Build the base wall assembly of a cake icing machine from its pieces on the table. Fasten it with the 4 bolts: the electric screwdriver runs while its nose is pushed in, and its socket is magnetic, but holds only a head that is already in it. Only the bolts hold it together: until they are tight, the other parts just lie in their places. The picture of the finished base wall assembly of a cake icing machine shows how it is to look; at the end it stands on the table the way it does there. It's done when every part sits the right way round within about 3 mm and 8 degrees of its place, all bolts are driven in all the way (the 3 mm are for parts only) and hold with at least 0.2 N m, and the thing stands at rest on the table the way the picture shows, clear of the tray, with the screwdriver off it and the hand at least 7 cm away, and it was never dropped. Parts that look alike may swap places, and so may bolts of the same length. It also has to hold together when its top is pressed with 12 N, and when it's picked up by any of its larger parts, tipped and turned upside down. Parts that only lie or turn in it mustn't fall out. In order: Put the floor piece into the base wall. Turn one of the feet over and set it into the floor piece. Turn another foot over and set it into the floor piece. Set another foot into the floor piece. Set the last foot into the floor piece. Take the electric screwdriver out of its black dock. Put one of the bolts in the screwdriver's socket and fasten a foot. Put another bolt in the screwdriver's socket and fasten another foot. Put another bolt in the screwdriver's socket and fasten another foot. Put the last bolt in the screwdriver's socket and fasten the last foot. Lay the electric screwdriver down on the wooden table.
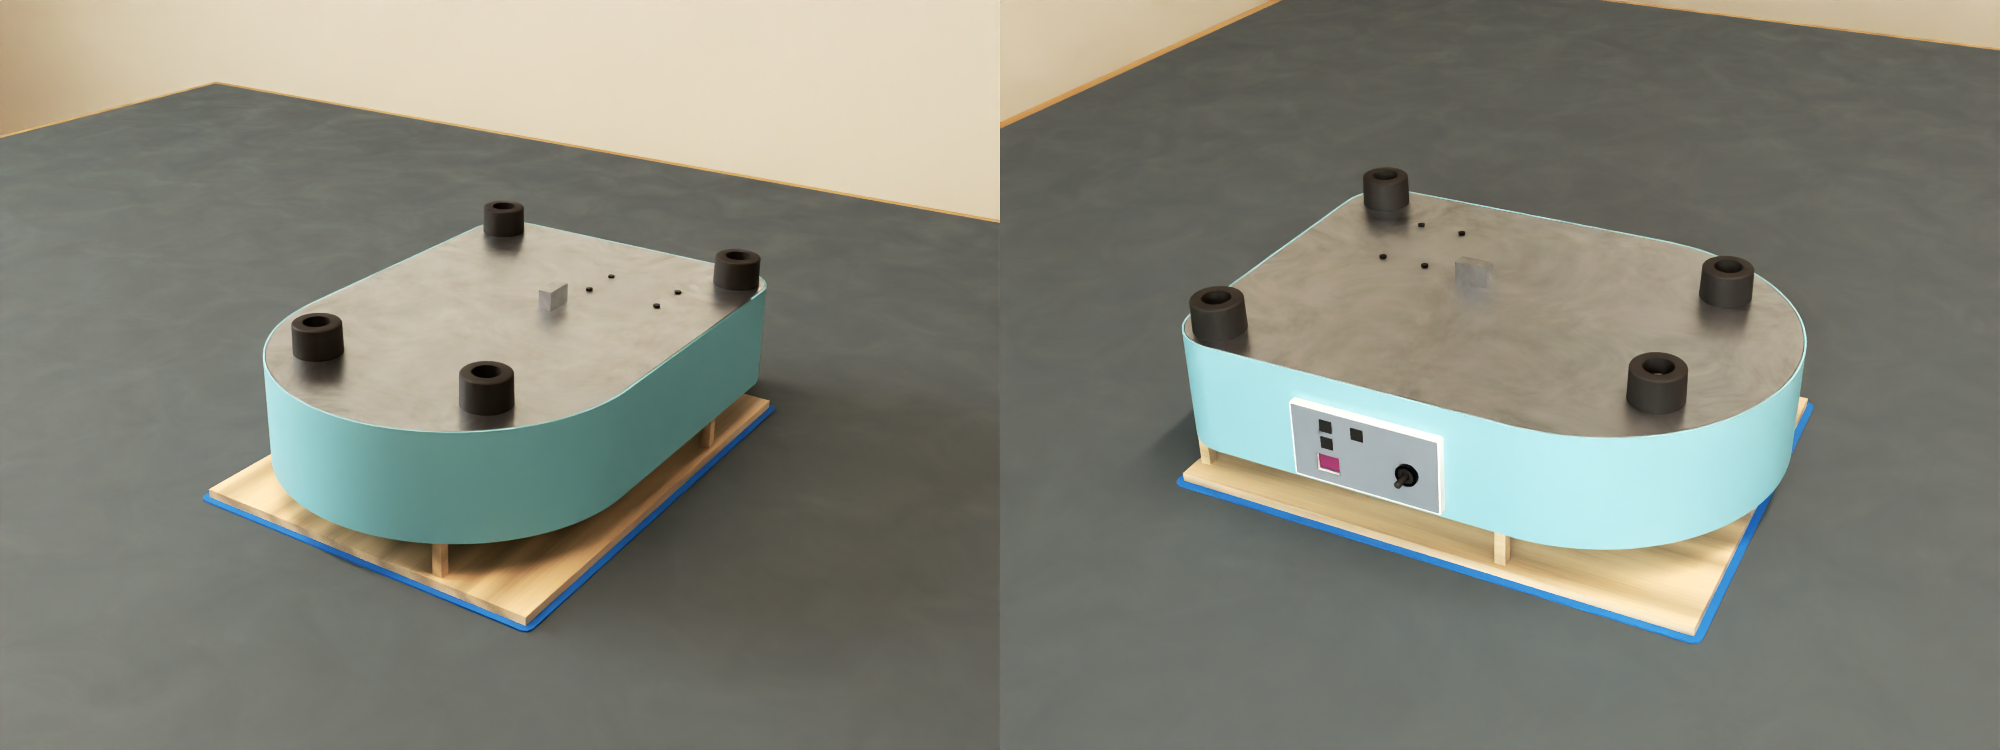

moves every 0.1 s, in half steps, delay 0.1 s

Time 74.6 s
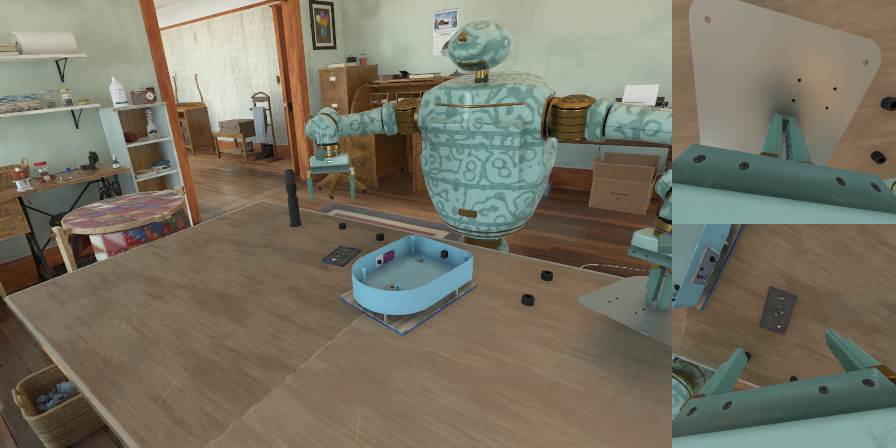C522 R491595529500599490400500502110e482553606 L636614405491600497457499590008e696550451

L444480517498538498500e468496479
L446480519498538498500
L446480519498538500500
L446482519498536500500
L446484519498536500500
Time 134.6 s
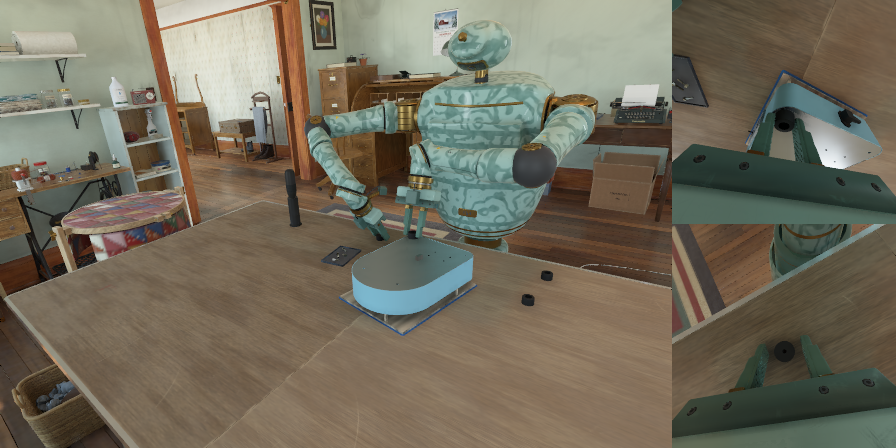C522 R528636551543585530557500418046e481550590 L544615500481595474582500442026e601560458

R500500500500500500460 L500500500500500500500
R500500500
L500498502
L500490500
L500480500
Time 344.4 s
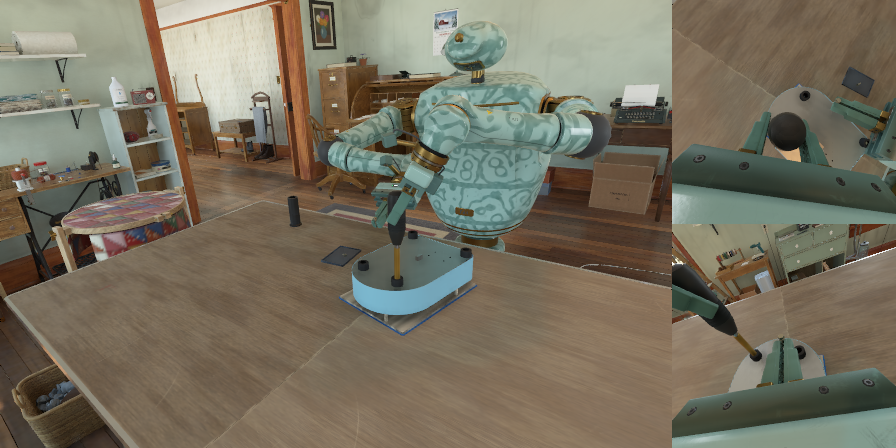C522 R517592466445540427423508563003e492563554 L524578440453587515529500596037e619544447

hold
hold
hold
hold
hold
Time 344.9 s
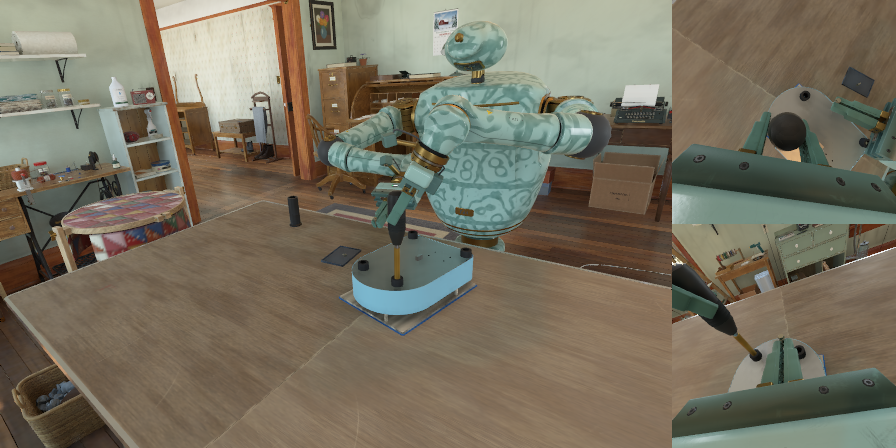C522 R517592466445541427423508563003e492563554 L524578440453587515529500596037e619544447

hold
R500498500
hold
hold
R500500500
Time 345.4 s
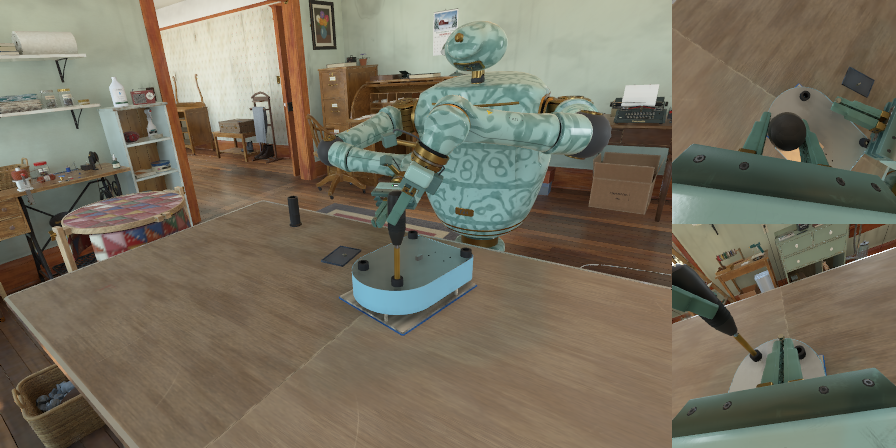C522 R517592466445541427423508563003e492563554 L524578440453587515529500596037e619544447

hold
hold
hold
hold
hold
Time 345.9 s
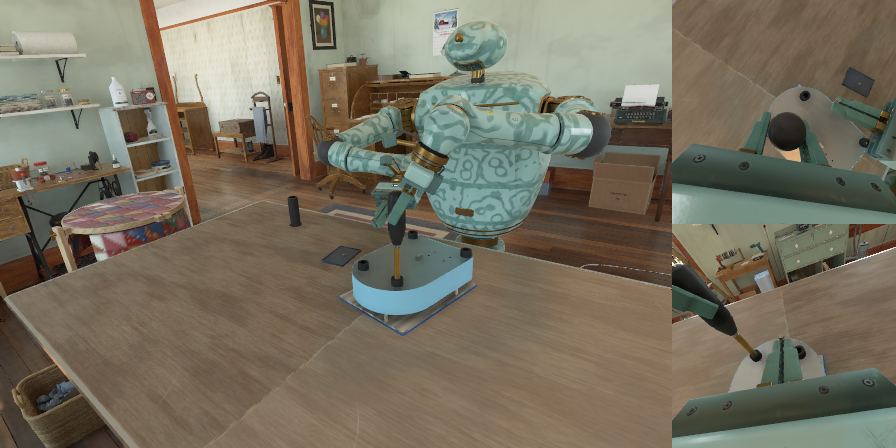C522 R517592466445541427423508563003e492563554 L524578440453587515529500596037e619544447

hold
hold
hold
hold
hold
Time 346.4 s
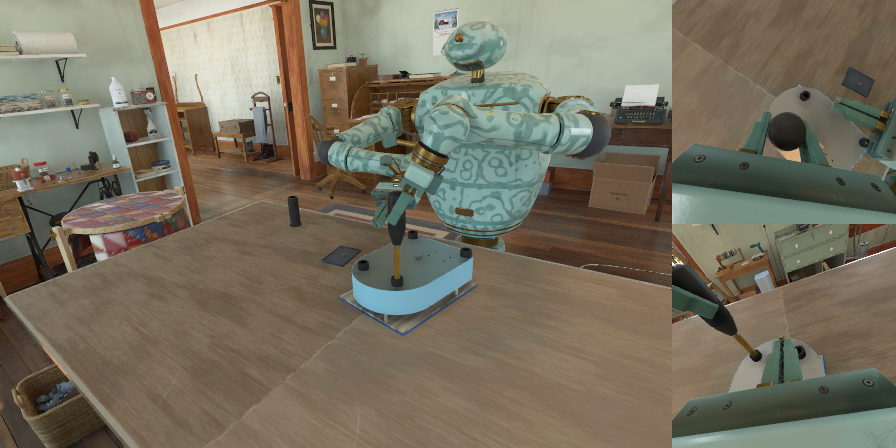C522 R517592466445541427423508563003e492563554 L524578440453587515529500596037e619544447

hold
hold
hold
R499502496498500500500 L500498502
R498506490496502499500 L500482502
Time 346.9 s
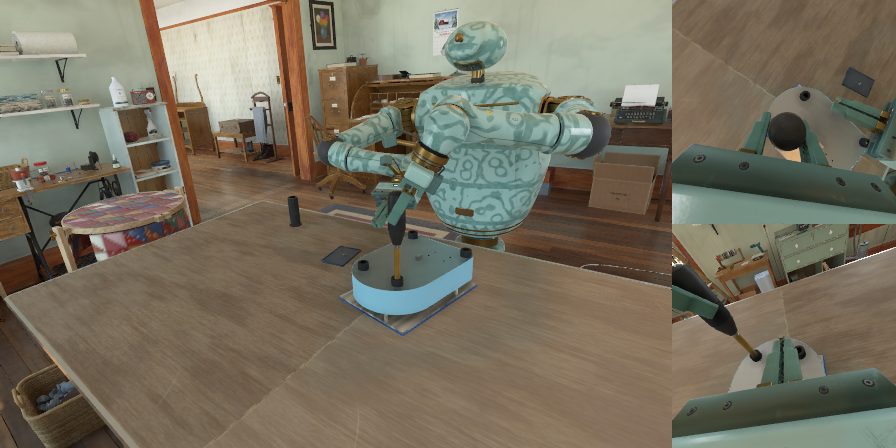C522 R517592466445540427423509563003e492563554 L524577440453587515529500596037e619543447

R500508486496502499500 L500456500
R500506488496502499500 L498428502
R501502496 L496406513502494500500
L490402524504486501500
L482404539508476501500
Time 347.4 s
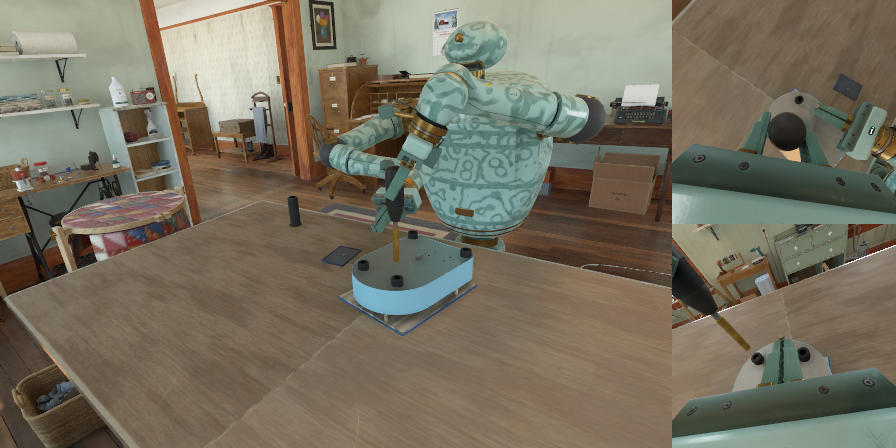C522 R517593463444539426424511564003e494564552 L523560442453587515525497597037e616533450

L478410552510468500500
L476414561510466500500e484436527
Re499496496 L478422562510466500500
L484458549508472501500
L490490540504482501500
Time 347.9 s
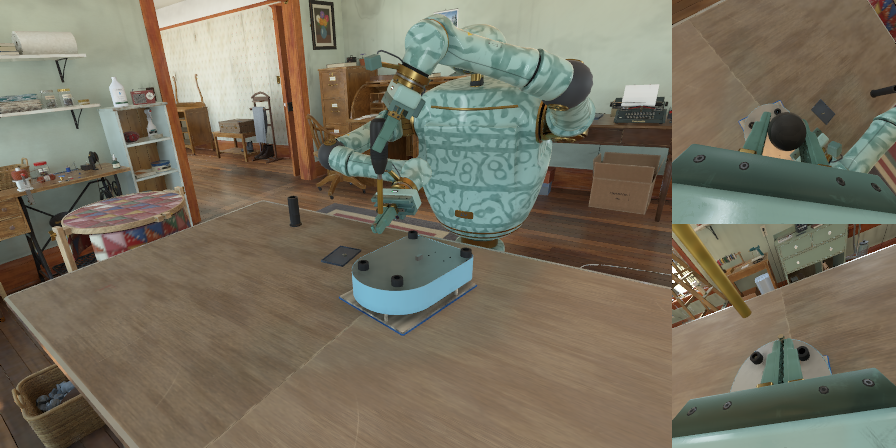C522 R516593463444538426424511564003e493565552 L517541455451586509498489599037e612520456

L498526523504490499500
L497528507
L498518502
L503504504
hold
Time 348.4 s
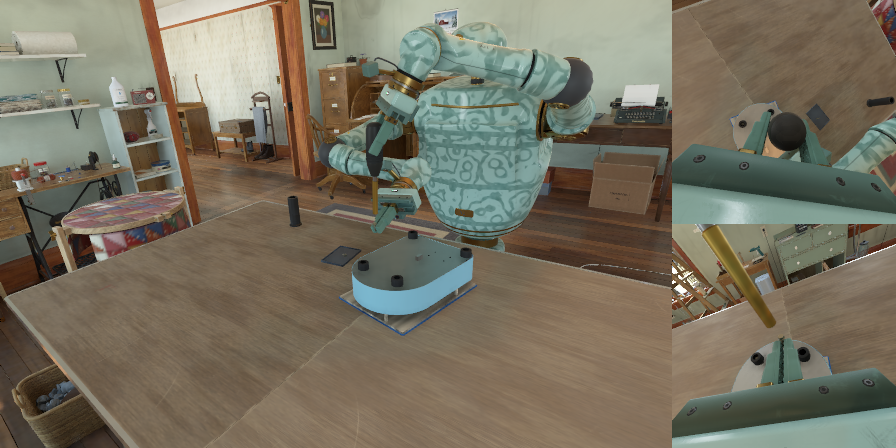C522 R517593463444539426424511564003e493564552 L516545460450586507492487599037e612519456

hold
hold
hold
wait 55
L500498502498502502500
L500500500499514504500
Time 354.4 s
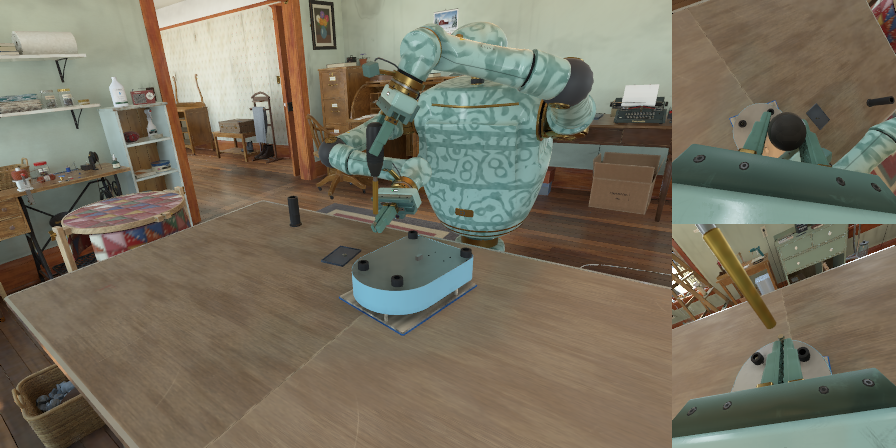C522 R517594463444539426424511564003e493564552 L516546460450586507492487599037e612520456

L498504500501528504500
L498508500501534504500
L499510504499534504500
L501508506499534504500
L503506506499534504500
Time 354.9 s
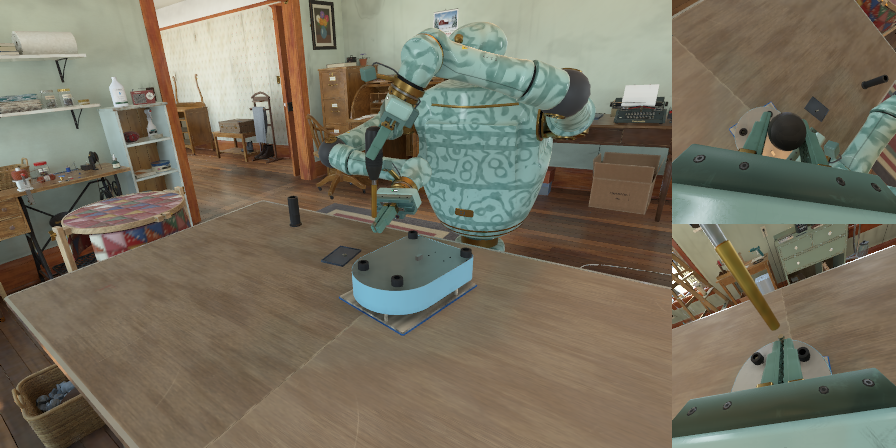C522 R517594463444539426424511564003e493564552 L515548460450585520518488598037e610526455

L503508506499534504500
R502496502 L501508504499532504500
L501508504500520502500
L501504504
R500498500 L501502504
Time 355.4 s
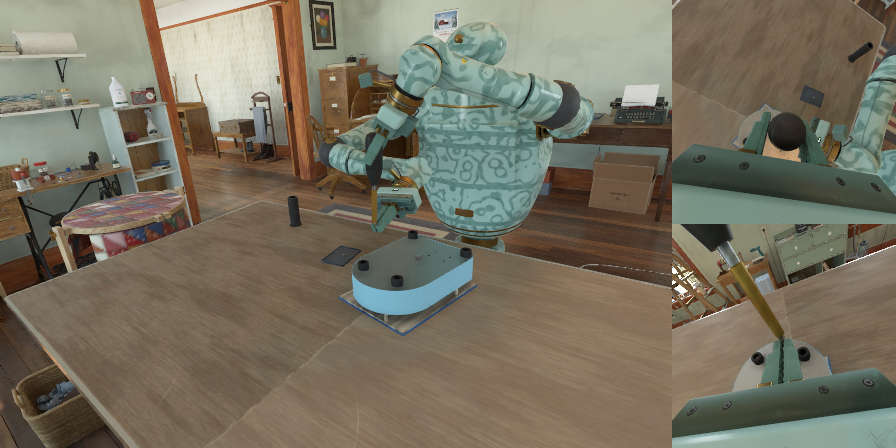C522 R517593464445539427424511564003e493564552 L515551460455583531542489590037e607530456

hold
L499500504
L497500505
R500494502501500504500
R500494502506500509500 L499502504
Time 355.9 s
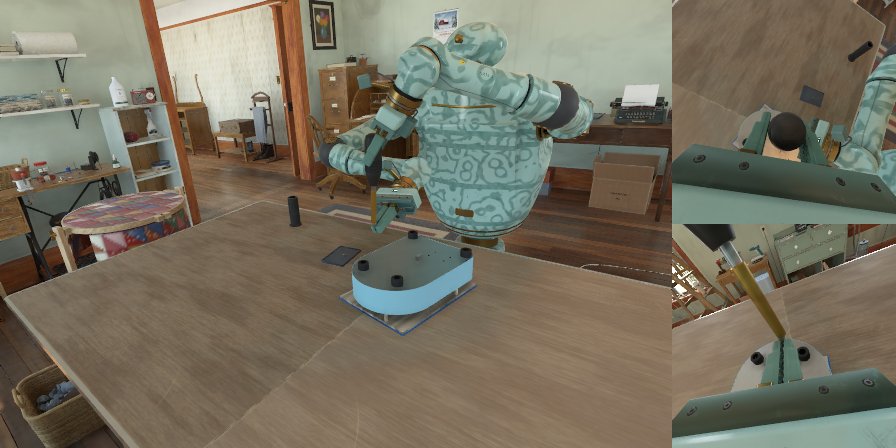C522 R516594463444539427424511564003e494564552 L515551461455584531542489590037e607529456

R500496502509498517500 L500502502
R500496502512498520500 L502502502
R498494502511498518500 L504502499
R498494502511498514500 L504502499
L504504499
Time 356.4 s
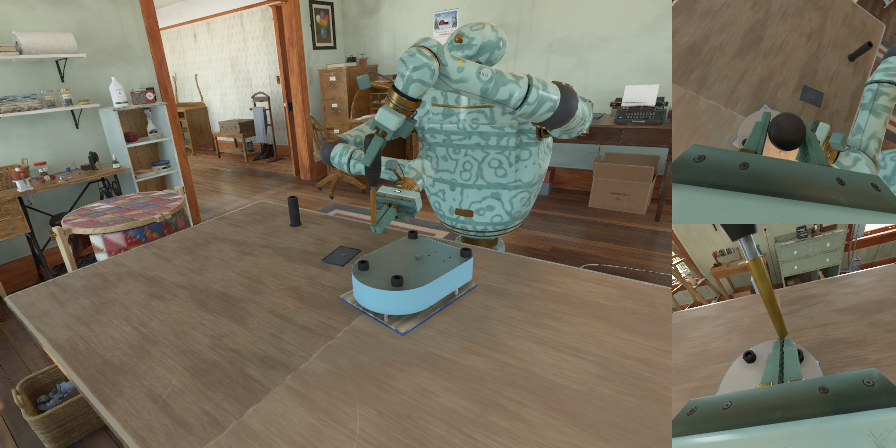C522 R516594464440538430422494563003e495562550 L515551460454583531542489590037e607530456

R500496502501500504500
hold
hold
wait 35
L502500502
L502494500
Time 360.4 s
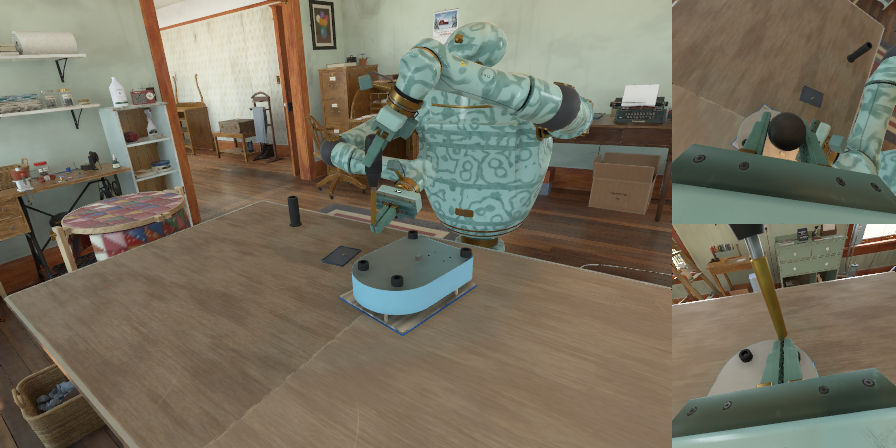C522 R516594464439538430422491562003e495562549 L515551460454583532542489590037e608530456

L502488500
L502482500
R502500502499500496500 L502476500498500500500
R502500502497502492500 L502474498
R504500501490502488500 L502482500
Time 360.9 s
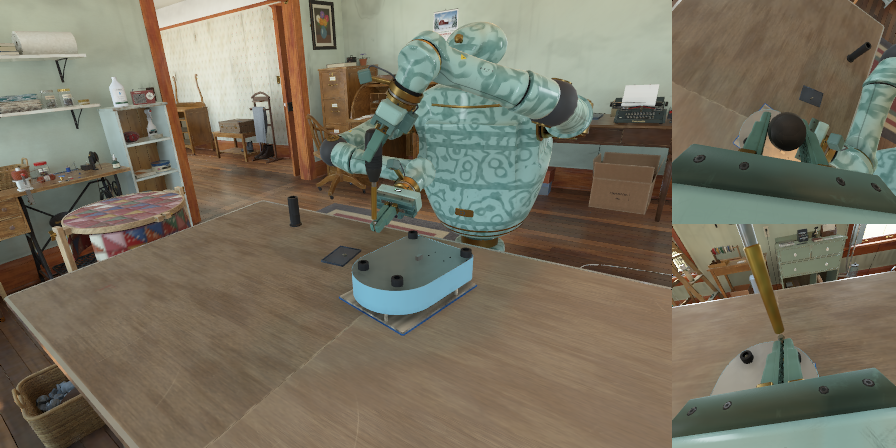C522 R516593464440538430423494563003e495562550 L515547460455584531542489590037e606527457

R504502499485502482500
R504500499487502482500
R504498499489500486500
R504498499492500491500
hold
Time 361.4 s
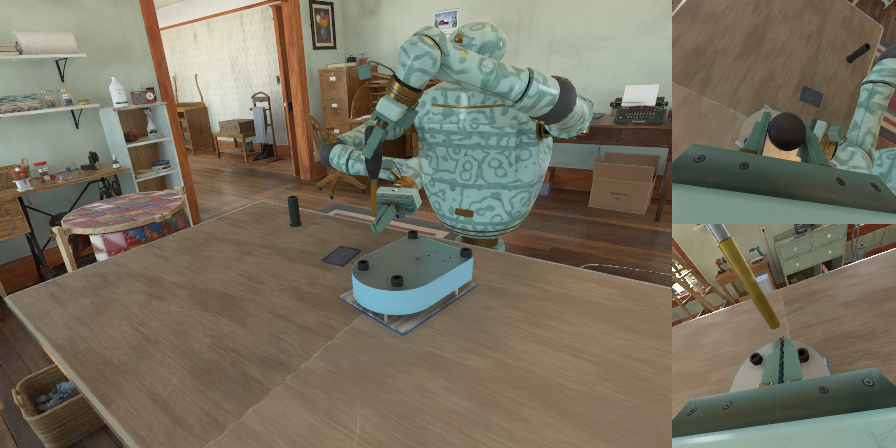C522 R517593463444539427424511564003e494564552 L515547460455584531542490590037e606527457

R500500502 L502496500500502500500
hold
hold
hold
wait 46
L503500504
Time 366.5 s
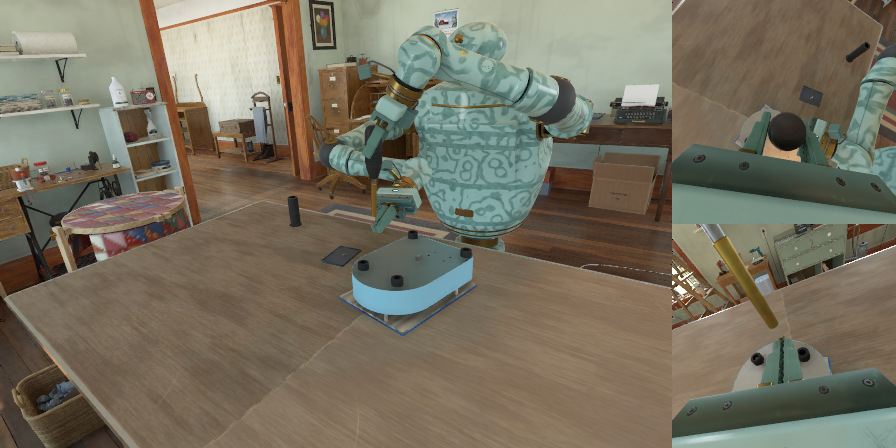C522 R517593463444538427424511564003e494565552 L515547459455584531543489590037e606527457

L505508503
L505512503
L503514504
R500496502 L500512502
L500508502
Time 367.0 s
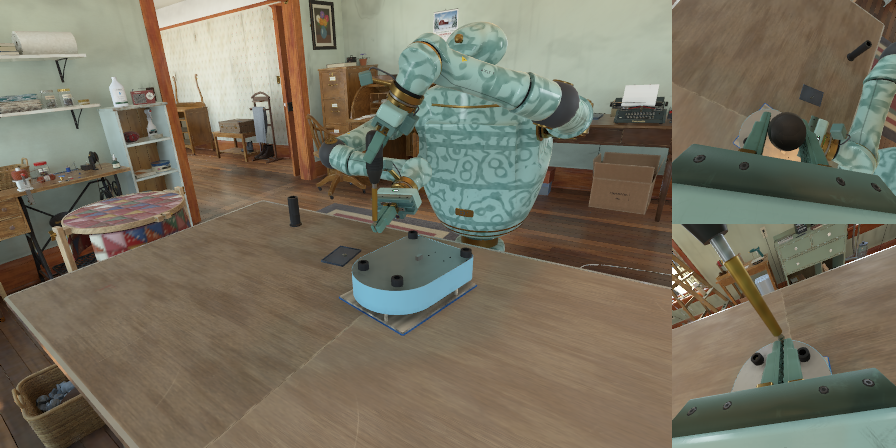C522 R517593463444538427424511564003e494564552 L515550460455584531543489590037e607529456

L501504504
R502498500500500500500 L501502504
L499500504
L496498503
R500496502500500502500
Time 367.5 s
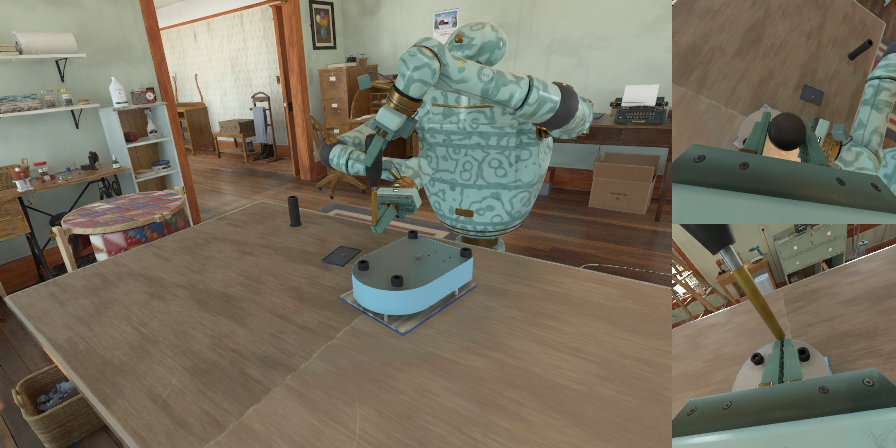C522 R516594463444539427424511564003e494564552 L515551460455584531543489590037e606530456

R500496502503500506500 L499500504
R500496502508498513500
R500496502511498518500 L502500502
R501498504513498518500 L502500502
R501498504511498514500e504488489
